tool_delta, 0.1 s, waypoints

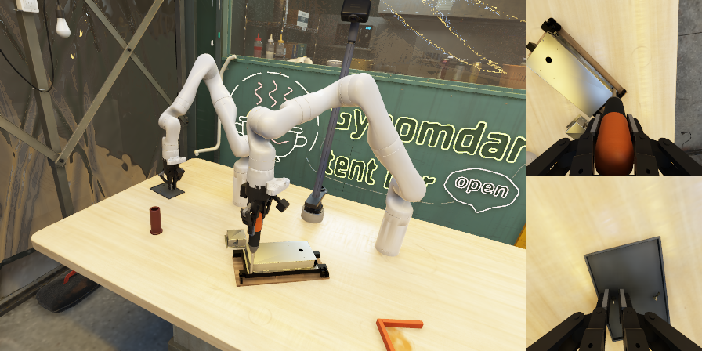R -391 696 1329, 0 100 0, -76 0 -64, 12. L 19 505 751, -1 100 0, -56 -1 -83, 35. Camera 1484, 3 42 91, 100 -8 0

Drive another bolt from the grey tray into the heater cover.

R500500500500501500500 L501498510501500500491
